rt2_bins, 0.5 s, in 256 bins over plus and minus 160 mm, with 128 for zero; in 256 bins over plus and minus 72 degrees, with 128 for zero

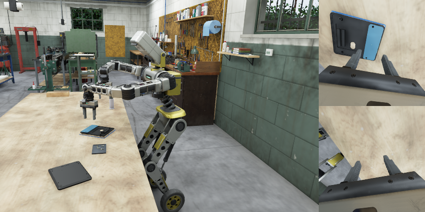R 409 -170 932, 0 -1 -100, 94 -34 0, 66. L 560 61 857, 0 0 -100, 76 -65 0, 60. Base. Camera 746 1672 1395, -38 -88 -28, -92 39 2

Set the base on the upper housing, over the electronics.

0 130 134 128 128 128 130 102 127 135 128 128 128 130 116 128 128 130
